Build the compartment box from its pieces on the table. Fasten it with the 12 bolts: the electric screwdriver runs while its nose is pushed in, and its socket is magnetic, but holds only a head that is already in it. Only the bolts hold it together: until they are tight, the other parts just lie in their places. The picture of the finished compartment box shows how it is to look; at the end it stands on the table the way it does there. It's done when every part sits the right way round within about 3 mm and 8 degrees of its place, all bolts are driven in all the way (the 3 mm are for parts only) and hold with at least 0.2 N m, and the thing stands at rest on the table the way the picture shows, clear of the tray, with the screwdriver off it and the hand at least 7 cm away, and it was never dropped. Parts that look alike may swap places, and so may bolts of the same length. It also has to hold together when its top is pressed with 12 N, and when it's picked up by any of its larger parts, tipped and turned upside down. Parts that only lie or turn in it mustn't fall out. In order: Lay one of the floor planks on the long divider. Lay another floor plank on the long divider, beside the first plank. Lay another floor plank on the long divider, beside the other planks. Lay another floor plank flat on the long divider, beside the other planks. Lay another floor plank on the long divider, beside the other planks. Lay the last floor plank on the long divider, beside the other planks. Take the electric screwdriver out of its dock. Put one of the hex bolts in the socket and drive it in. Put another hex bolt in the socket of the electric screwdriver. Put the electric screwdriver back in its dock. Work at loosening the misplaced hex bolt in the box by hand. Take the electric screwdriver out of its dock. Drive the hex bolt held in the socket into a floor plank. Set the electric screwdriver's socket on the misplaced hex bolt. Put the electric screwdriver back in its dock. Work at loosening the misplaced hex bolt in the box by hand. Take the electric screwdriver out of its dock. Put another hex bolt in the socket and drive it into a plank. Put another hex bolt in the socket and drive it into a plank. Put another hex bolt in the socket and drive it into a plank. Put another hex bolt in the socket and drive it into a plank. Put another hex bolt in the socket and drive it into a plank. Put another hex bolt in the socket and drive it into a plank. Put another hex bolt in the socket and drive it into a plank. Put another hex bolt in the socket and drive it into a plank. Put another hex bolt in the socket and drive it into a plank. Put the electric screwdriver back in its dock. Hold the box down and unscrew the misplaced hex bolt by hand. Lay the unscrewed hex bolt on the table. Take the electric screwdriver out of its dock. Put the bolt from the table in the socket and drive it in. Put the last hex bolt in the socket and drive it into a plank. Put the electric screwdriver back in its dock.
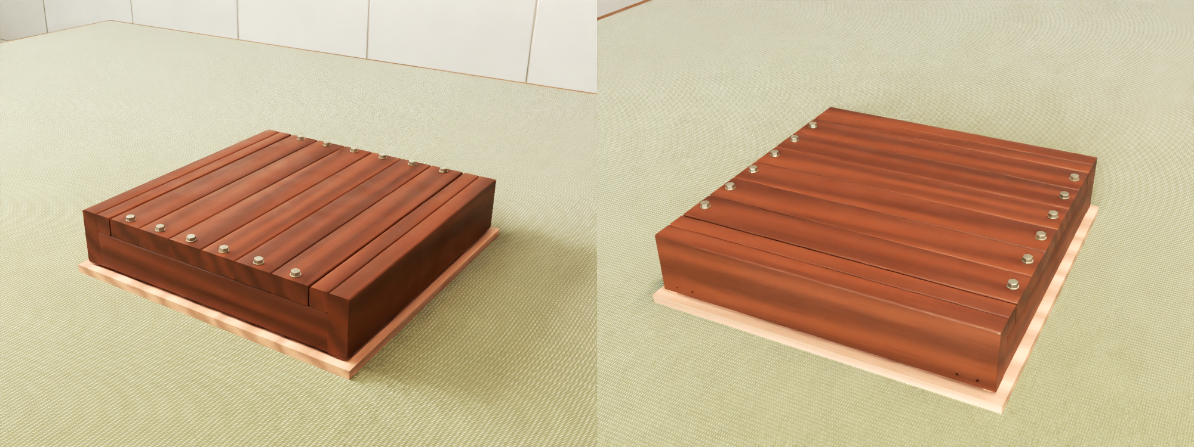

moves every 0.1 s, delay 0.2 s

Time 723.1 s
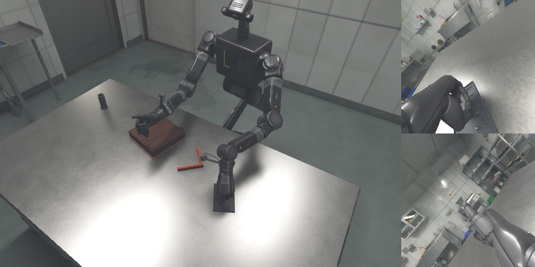C544 R434714475512496401401492488000t567594579i522547575m505541572r489538570l471545572e478735597 L523765418500600495510505599000t518460607i519448608m506455564r490458557l478458552e584718498

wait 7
Lt500496497
hold
hold
hold
hold
hold
hold
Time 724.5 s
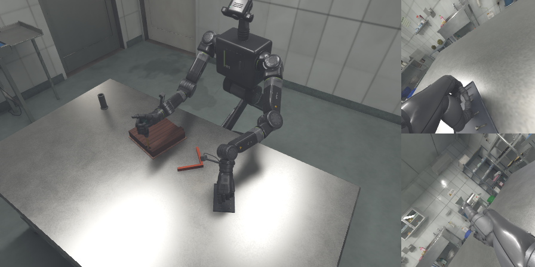C544 R434714475512496401401492488000t567594579i522547575m505541572r489538570l471545572e478735597 L523765418500600495510505599000t517461606i519448608m506455564r490458557l478458552e584718498

hold
hold
hold
hold
hold
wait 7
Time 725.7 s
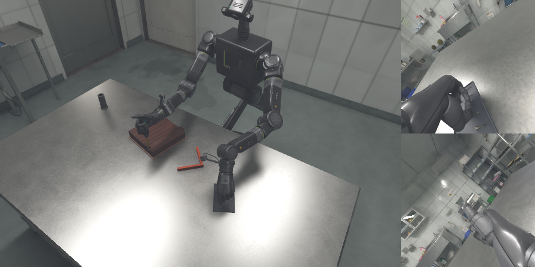C544 R434714475512496401401492488000t567594579i522547575m505541572r489538570l471545572e478735597 L523765418500600495510505599000t517461606i519448608m506455564r490458557l478458552e584718498

hold
hold
hold
hold
hold
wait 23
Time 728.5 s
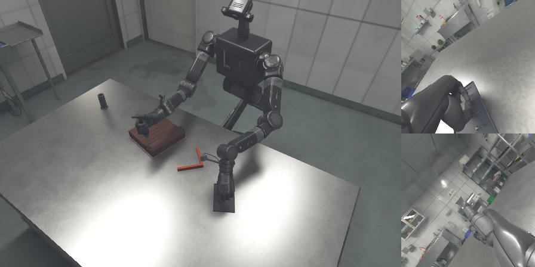C544 R434714475512496401401492488000t567594579i522547575m505541572r489538570l471545572e478735597 L523765418500600495510505599000t517461606i519448608m506455564r490458557l478458552e584718498

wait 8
R499503503
R499501503
R499500503
R500499503
hold
R500500502
R500499502
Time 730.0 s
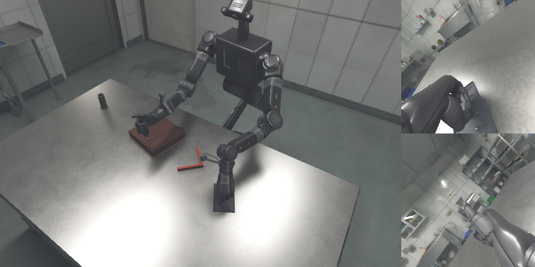C544 R434713475512495401401492488000t567594579i522547575m505541572r489538570l471545572e478735597 L523765418500600495510505599000t517461606i519448608m506455564r490458557l478458552e584718498

hold
hold
R500499502
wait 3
Rr499501495
R500499502
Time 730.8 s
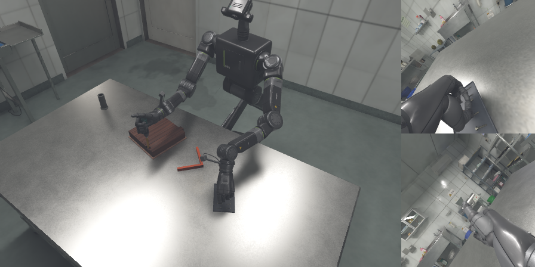C544 R434713475512495401401492489000t567594579i522547575m505541572r489538570l471545572e478735597 L523765418500600495510505599000t517461606i519448608m506455564r490458557l478458552e584718498

Re527505488
R500499502499499499500l500499499
R503499502499496499500
R502498503499493499500
R502498503499491499500
R503498503499492499500
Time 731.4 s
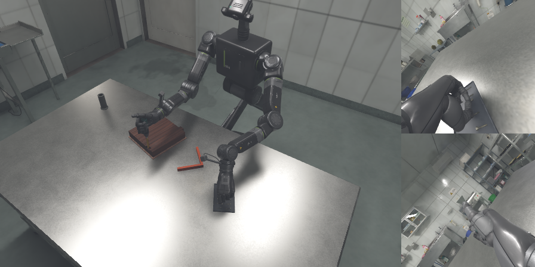C544 R435713475516495401401493485000t567594579i522547575m505541572r488538569l471544572e481736596 L523765418500600495510505599000t517461606i519448608m506455564r490458557l478458552e584718498

R503498503499495499500
hold
hold
hold
hold
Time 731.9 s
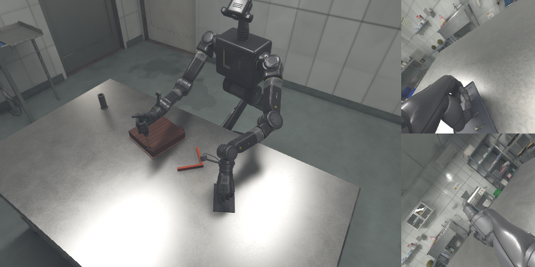C544 R436713476525494403403493476000t567594579i522547575m505541572r488538569l471544572e472734600 L523765418500600495510505599000t517461606i519448608m506455564r490458557l478458552e584718498

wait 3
Re509503495
R501499501500498499500
R503499501500494500500
R503499503500491500500
R503498504499490499500
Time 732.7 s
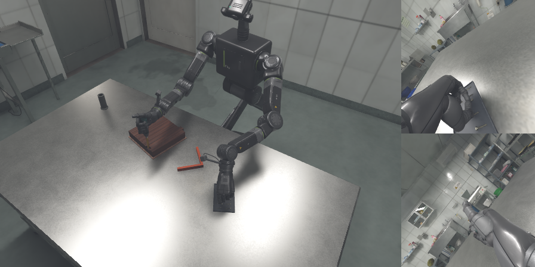C544 R436713476527494404404493473000t567594579i522547575m505541572r488538569l471544572e473734600 L523765418500600495510505599000t517461606i519448608m506455564r490458557l478458552e584718498

R502499503499493499500
R501499502500496499500
hold
hold
hold
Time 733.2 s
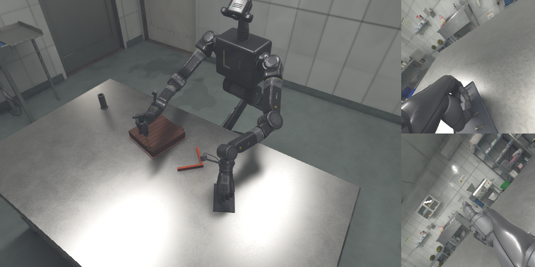C544 R438713476539494408408493462000t566594579i522547575m505541571r488538569l471544572e462728604 L523765418500600495510505599000t517461606i519448608m506455564r490458557l478458552e584718498

hold
hold
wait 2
R501499502
R502499502500497499500
R503499503500493499500
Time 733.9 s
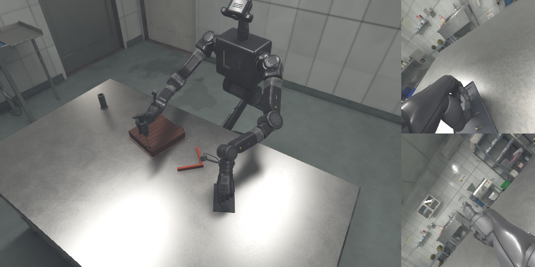C544 R438713476539494408408493462000t566594579i522547575m505541571r488538569l471544572e462728604 L523765418500600495510505599000t517461606i519448608m506455564r490458557l478458552e584718498

R503499503499491499500
R503498504499491499500
R502499503500494499500
hold
hold
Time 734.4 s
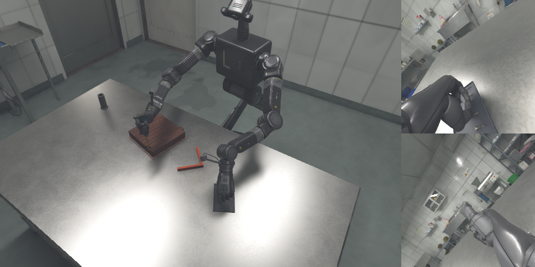C544 R439713477549494413413493452000t567594579i522547575m505541571r488538569l471544572e455720607 L523765418500600495510505599000t517461606i519448608m506455564r490458557l478458552e584718498

hold
R500498502
hold
hold
hold
hold
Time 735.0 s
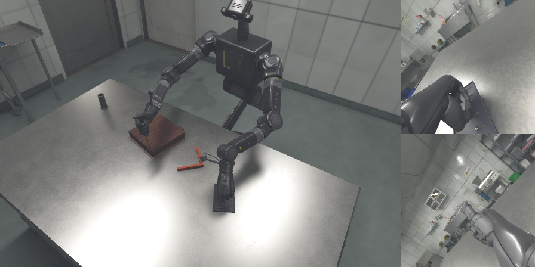C544 R440713477551494414414493450000t566594579i522547575m505541571r488538569l471544572e453718607 L523765418500600495510505599000t517461606i519448608m506455564r490458557l478458552e584718498

hold
hold
hold
hold
hold
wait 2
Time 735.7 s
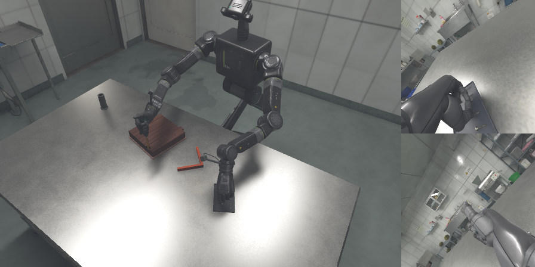C544 R440713477551494414414493450000t566594579i522547575m505541571r488538569l471544572e453718607 L523765418500600495510505599000t517461606i519448608m506455564r490458557l478458552e584718498

hold
hold
hold
hold
hold
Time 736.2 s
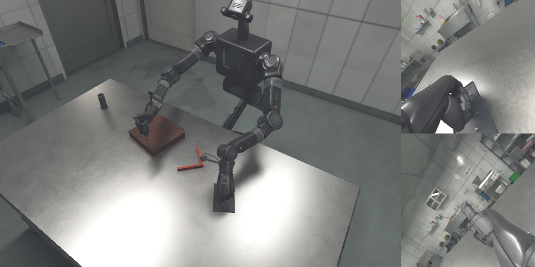C544 R440713477551494414414493450000t566594579i522547575m505541571r488538569l471544572e453718607 L523765418500600495510505599000t517461606i519448608m506455564r490458557l478458552e584718498

hold
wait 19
R501495501 L500494501
R501487501 L500487501
R502477502 L500479503
R502468502 L499474506501501502500
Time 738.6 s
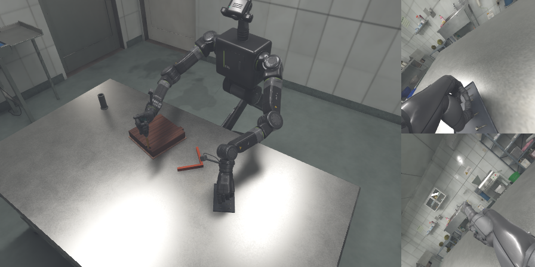C544 R440713477551494414414493450000t566594579i522547575m505541571r488538569l471544572e453718607 L523765418500600495510505599000t517461606i519448608m506456564r490458557l478458552e584718498

R501470502 L496472510502501504500
R501475501501500499500 L493474514504501506500
R502482501501500498500 L491478520505501509500
R503482500500500497500 L489482524506502512500
R504482500500500496500 L487486528507502514500t500496498
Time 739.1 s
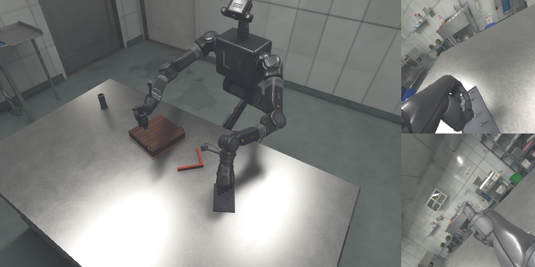C544 R440700477551493414414494450000t566594579i522547575m505541571r488538569l471544572e450712607 L521753421495600498511503599000t517461606i519448608m506455564r490458557l478458552e587716497

R505480500501500496500 L485487529508502515500
R506480500501500495500 L483487531508503515500
R506480499501500494500e501495494 L484487532508503515500e510508504
R507479498501500493500 L484488532508503515500
R508478499501500493500 L485487530508502515500
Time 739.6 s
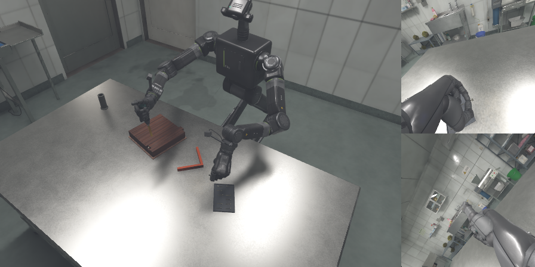C544 R442690476550489414414502450000t566594579i522547575m505541571r488538569l471544572e449709606 L512745437468594511516493599000t517461606i519448608m506456564r490458557l478458552e593720498

R508478499501500493500 L484487531508502515500
R508479499501500493500 L484487532508502515500
R508480499501500492500 L484488532508503515500
R508481499501500492500 L485487531508503515500
R508480499501500492500 L485487532508502516500
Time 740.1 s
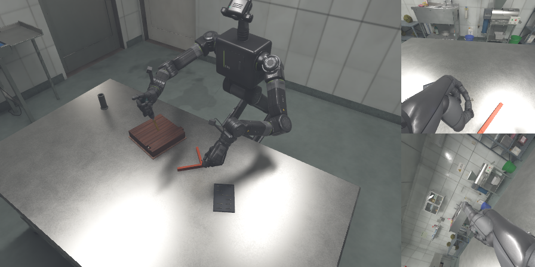C544 R446680475548484414415514450000t566594579i522547575m505541571r488538569l471544572e450707603 L502739452445580525522485596000t517461606i519448608m506456564r490458557l478458552e597726502

R508480499501500493500e502491492 L484487532508502516500
R507481499501500493500 L483489532508503515500
R507482498501501493500 L483488531507503515500
R507483498502500492500 L483488531507502515500e498514513
R508483499501500493500 L484488530507502515500
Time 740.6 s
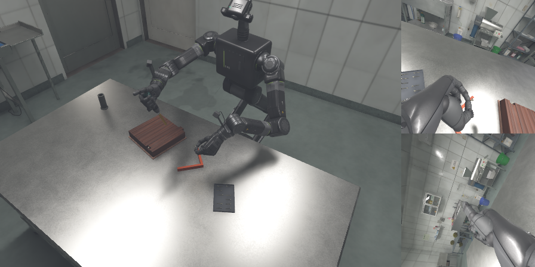C544 R450672474546480414417526450000t566594579i522547575m505541571r488538569l471544572e452704600 L494734467429560536530480593000t517461606i519448608m506456564r490458557l478458552e598734507

R506484500501500493500 L485488529507502514500
R506487499501500494500 L486490527507502513500
R505488499501500495500 L488492522505502510500
R505490500501500496500 L491495516504502507500
R504491500501500497500 L494496510502501505500
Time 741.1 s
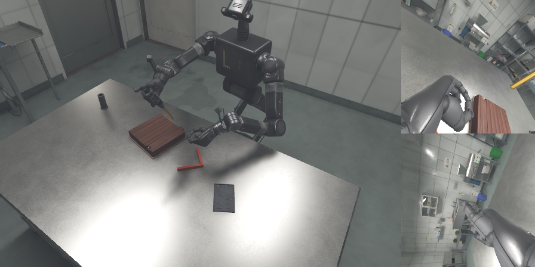C544 R453664472543475413421538451000t566594579i522547575m505541571r488538569l471544572e454701596 L484727483417533546540477589000t517461606i519448608m506456564r490458557l478458552e597741514

R504493500501500497500
R503495501
hold
hold
hold
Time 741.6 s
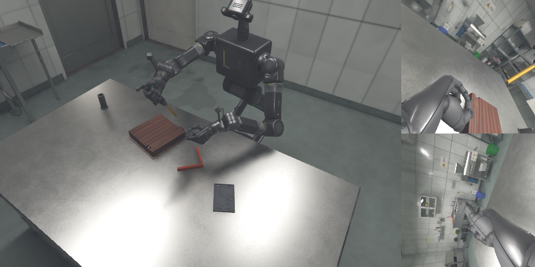C544 R455661471541474413423542451000t566594579i522547575m505541571r488538569l471544572e456700594 L482726486416528547542477588000t517461606i519448608m506456564r490458557l478458552e595744517

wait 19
R502500502500500499500
R509510502498498499500e500509503 L499498502502502500500
R516522501497496500500 L498498501503505500500
R519530501496494500500 L498498500504507500500
R519529502496494499500 L498496500504508501500
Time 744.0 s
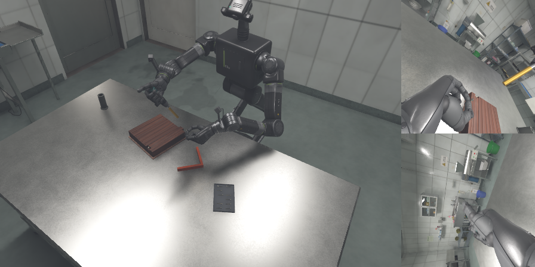C544 R458664471543472414425542449000t566594579i522547575m505541571r488538569l471544572e456701594 L482726487417527549544476587000t517461606i519448608m506456564r490458557l478458552e595744517

R514521502497496499500 L498496501505508500500
R509510503 L499496501504507500500
L499497501503505500500
L499498502502504501500
L499497502
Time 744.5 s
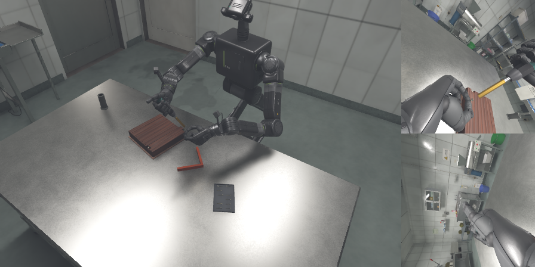C544 R465675472548468419428539442000t566594579i522547575m505541571r488538569l471544572e458712596 L481725486424522562555470578000t517461606i519448608m506456564r490458557l478458552e593741514

L500498501501501500500
hold
hold
hold
hold
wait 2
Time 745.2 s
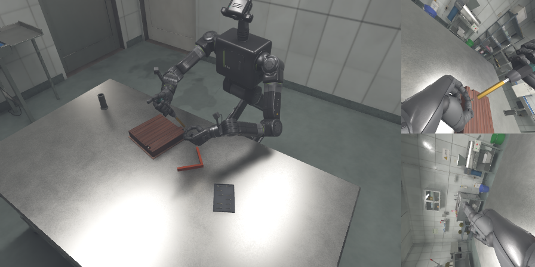C544 R465675472548468418429539442000t566594579i522547575m505541571r488538569l471544572e458713596 L481725487426520564557468576000t517461606i519448608m506456564r490458557l478458552e592740513

hold
Lt501496498
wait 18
R500499502
R498500502
R496502503500501500500
R495502503
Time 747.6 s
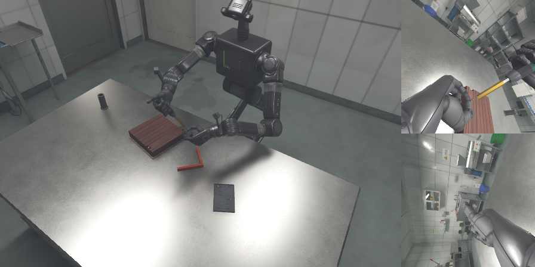C544 R465675472548468418429539442000t566594579i522547575m505541571r488538569l471544572e458713596 L481725487426520564557468576000t518461606i519448608m506456564r490458557l478458552e592740513

R497501502
R499499502
hold
hold
hold
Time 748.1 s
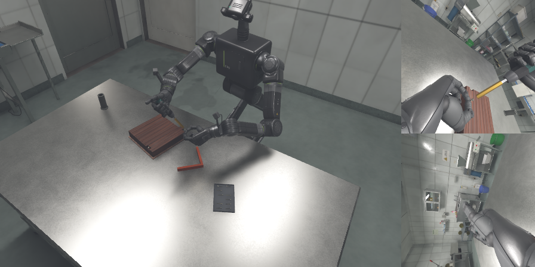C544 R463677472547468418428539443000t566594579i522547575m505541571r488538569l471544572e458713597 L481725487426520564557468576000t518461606i519448608m506456564r490458557l478458552e592740513

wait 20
L499497502
L498496502
L497495502
L497495501499499500500
L497495501
hold
hold
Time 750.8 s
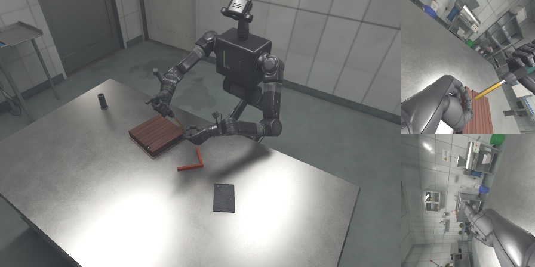C544 R463677472547468418428539443000t566594579i522547575m505541571r488538569l471544572e458713597 L480723486426521564557469576000t518461606i519448608m506456564r490458557l478458552e591740513

L500498502
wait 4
L499497501
L498496501
L498496501
Lt500496498
hold
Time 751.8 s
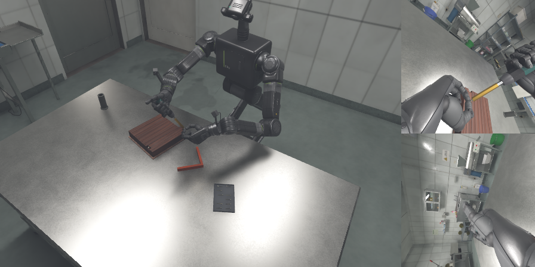C544 R463677472547468418428539443000t566594579i522547574m505541571r488538569l471544572e458713597 L479722486426521563557469576000t518461606i519448608m506456564r490458557l478458552e590739512

hold
L501499502
L502501502
L503504502
L504506501
L505508502
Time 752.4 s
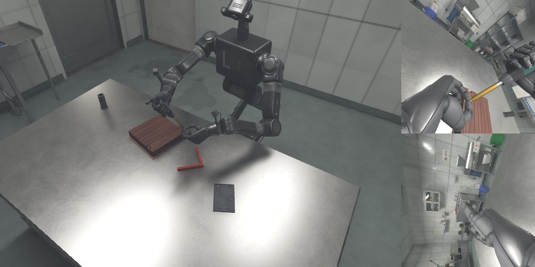C544 R463677472547468418428539443000t566594579i522547574m505541571r488538569l471544572e458713597 L479722487425521563557469576000t517461606i519448608m506456564r490458557l478458552e590739512

L506509502
L506508502
L504504501i501503498
hold
L500500502
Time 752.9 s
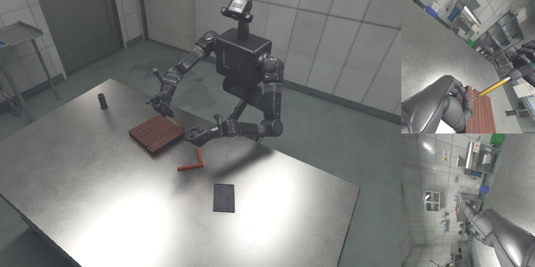C544 R463677472547467418428539443000t566594579i522547574m505541571r488538569l471544572e458714597 L482727487426521563556469576000t517459606i519449607m506456564r490458557l478458552e593741514

L500499502i500503499
hold
hold
Lt501496498
Li501503498
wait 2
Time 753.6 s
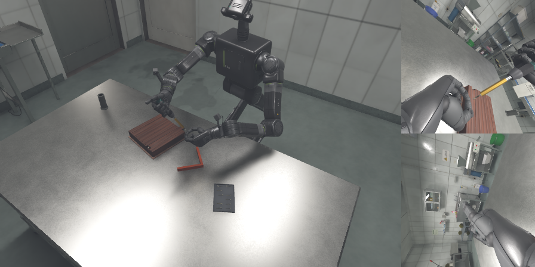C544 R463677472547468418428539443000t566594579i522547574m505541571r488538569l471544572e458713597 L482727487426521563557469576000t517460606i519450607m506456564r490458557l478458552e593741514

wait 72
R499497501
R494490502
R490484502
R488481502e491481500
R491484501
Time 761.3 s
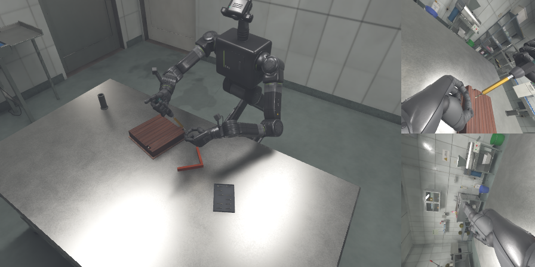C544 R461674472547467418428539443000t566594579i522547574m505541571r488538569l471544572e458712597 L482727487426521563557469576000t518459606i520450607m506455564r490458557l478458552e593741514

R494489501
hold
R500498502
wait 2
B501495496
B504483485
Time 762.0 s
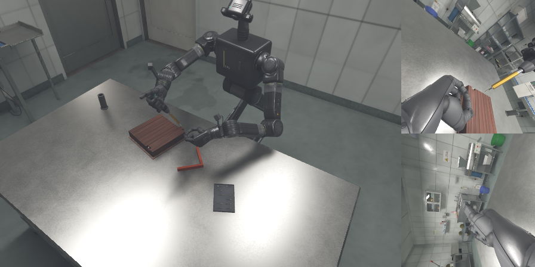C544 R458670472547468418428539443000t566594579i522547574m505541571r488538569l471544572e455706597 L482727487426521563557469576000t518459606i520450607m506455564r490458557l478458552e593742514

B508467471
B510455460
B511450456
R500498503500500500500 B511452459
B509462467
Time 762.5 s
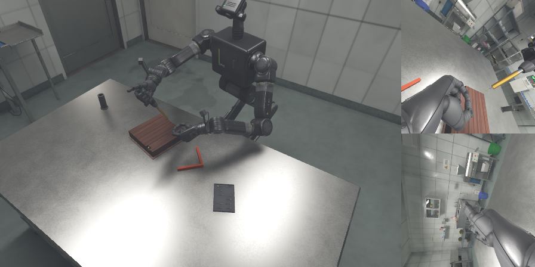C544 R437670486541467415424539449000t566594579i522547574m505541571r488538569l471544572e443707612 L462727499431521569562469572000t518459606i520450607m506455564r490458557l478458552e574741519

B505478480
hold
hold
hold
hold
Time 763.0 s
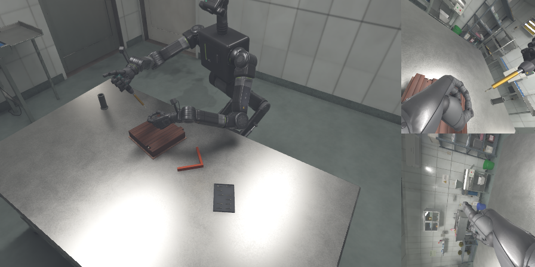C544 R408670510532467411419539456000t566594579i522547574m505541571r488538569l471544572e429707632 L435727521438521576569469565000t518459606i520450607m506455564r490458557l478458552e551742527

hold
hold
hold
hold
hold
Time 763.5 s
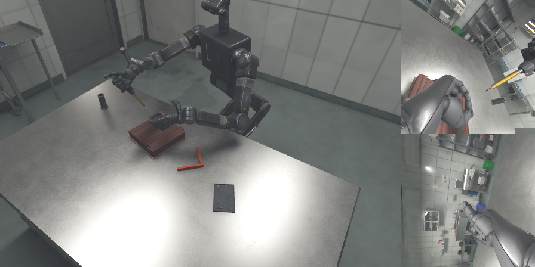C544 R410670509532467411419539456000t566594579i522547574m505541571r488538569l471544572e429707632 L436727519438521575569469565000t518459606i520450607m506455564r490458557l478458552e551742527

hold
hold
hold
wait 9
R498499509501502501500 L502498502497503501500t500498499i500501499m500500502r500501502l501501501
R496500518502505502500 L505498503494506502500t500503500i499495500m500501505l500501501
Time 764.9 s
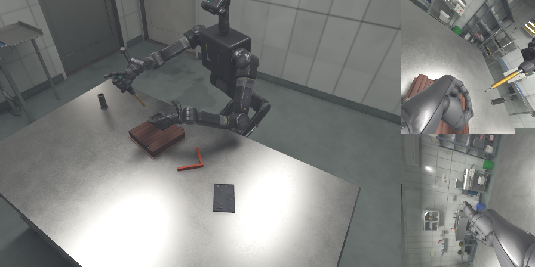C544 R410670508532467411419539456000t566594579i522547574m505541571r488538569l471544572e429707632 L437727519438521575569469565000t518459606i520450607m506455564r490458557l478458552e551742527

R493501526503508503500 L507499503491509502500t500507500i498490501m500500506r500501505l500501504
R493500529503510504500 L509500504489511502500t500508501i499490501m500500506r500501504l501502507
R492500532504511505500 L510500504488512503500i499494500m500500505l501502506
R491501533504511505500e497512519 L510499504487513504500r500500502l500501503
R490502534504511505500 L510499504486514503500t500501500i499499500m500500502r500500502l500500501
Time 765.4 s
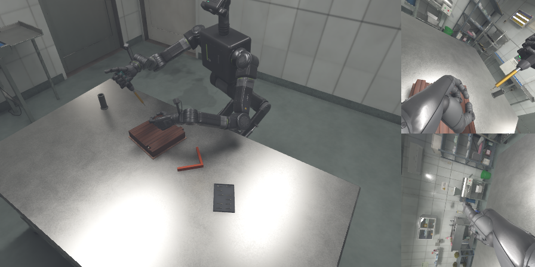C544 R407671519522472407412536468000t566594579i522547574m505541571r488538569l471544572e429713637 L440728520448530580578480559003t518466606i519440608m506456572r490459562l479461558e551740525

R489503536504512505500 L510499504486514503500r500500502
R490503537505512505500e497510521 L511499504487513503500r500500502
R492502537505512505500 L511499504487513503500r500500502
R492502536504512505500e497507521 L511499505486514503500
R491503536504513506500 L510499505486514503500
